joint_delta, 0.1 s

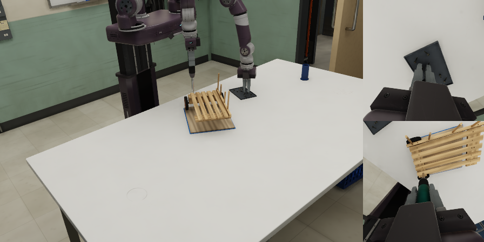R joints -29 34 15 131 86 0 -95, 294 -56 260, 0 0 -100, 63 -78 -1, 31. L joints 7 70 39 59 0 12 -78, 438 237 32, 1 0 -100, -94 -33 -1, 10. Torso joints 881. Base. Camera 1249 -1344 794, -56 68 -47, 80 60 -8

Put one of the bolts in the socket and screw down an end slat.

R500500498502500500500490 L500512496491500501501501 B500500500
